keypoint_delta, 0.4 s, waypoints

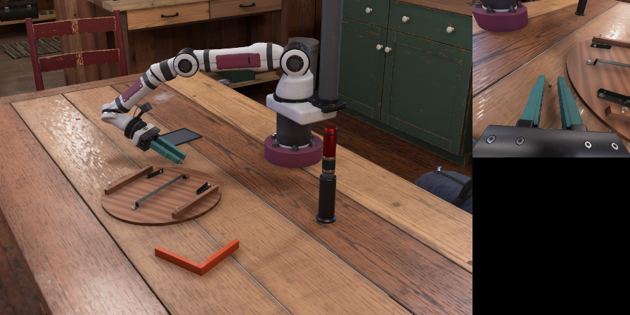R -178 729 1608, 82 42 -39, -43 0 -90, 21. Camera 1509, -1 41 91, 100 2 0

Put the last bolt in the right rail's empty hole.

R501509498497500496506500512
